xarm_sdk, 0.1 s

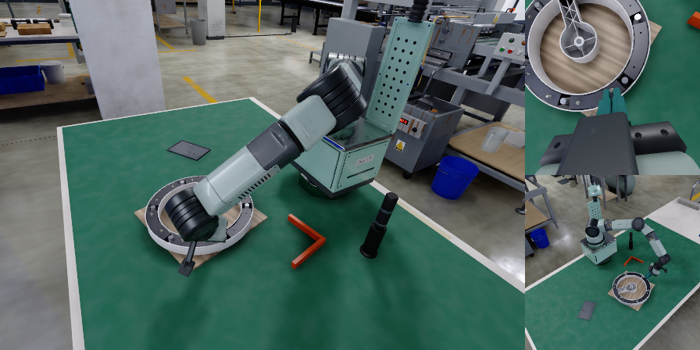R 486 106 71, -31 -44 -84, -83 56 1, 6. Camera 659 572 616, -45 -68 -58, -85 52 6
arm.set_servo_cartesian([486.4, 105.8, 70.9, 179.5, -32.6, -124.0])
arm.set_gripper_position(54)

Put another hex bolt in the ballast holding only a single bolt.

arm.set_servo_cartesian([486.4, 105.8, 67.0, 179.5, -32.6, -124.0])
arm.set_gripper_position(1)
